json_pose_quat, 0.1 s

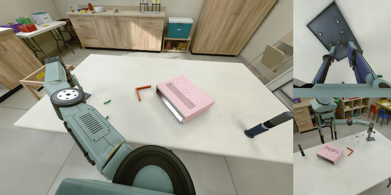R 660 571 44, 1 -1 -100, 64 -77 1, 32. Base. Camera 233 11 573, 65 9 -75, 13 -99 0
{"arm": {"position": [0.660, 0.571, 0.044], "rotation": [0.006, 0.940, 0.341, 0.001], "gripper": 0.032}, "base": [0.000, 0.000, 0.000]}

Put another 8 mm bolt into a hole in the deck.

{"arm": {"position": [0.658, 0.571, 0.041], "rotation": [0.001, 0.964, 0.266, -0.002], "gripper": 0.035}}
